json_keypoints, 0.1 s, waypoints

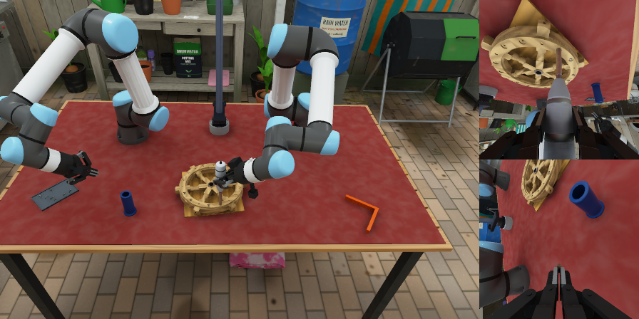R 477 -460 146, -45 50 -74, 69 -33 -65, 2. L 547 21 187, -45 -62 -64, 81 -59 1, 37. Camera 1388 25 1001, -76 5 -65, 3 100 4
{"right": {"points": [531.5, -520.4, 234.3, 469.5, -456.7, 153.0, 484.5, -463.8, 138.9]}, "left": {"points": [600.7, 95.9, 264.0, 570.0, 4.2, 187.4, 523.8, 37.6, 187.1]}}

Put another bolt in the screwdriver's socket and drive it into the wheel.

{"right": {"points": [545.3, -507.1, 223.6, 476.6, -439.8, 151.2, 491.4, -441.9, 138.0]}, "left": {"points": [600.5, 95.5, 261.9, 566.1, 7.0, 184.8, 527.9, 34.7, 184.5]}}
